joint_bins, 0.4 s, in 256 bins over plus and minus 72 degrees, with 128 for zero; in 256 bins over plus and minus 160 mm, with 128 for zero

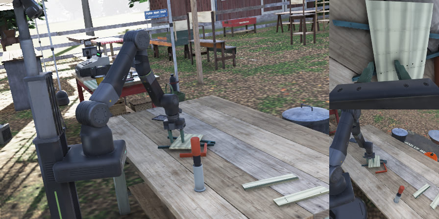R joints -47 56 98 -8 25 -15, 427 280 32, 6 -2 -100, 93 -36 6, 53. Torso joints 491. Base. Camera 437 -1585 740, -3 96 -27, 99 0 -11

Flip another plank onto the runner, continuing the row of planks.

132 121 129 129 134 133 124 128 128 128 128
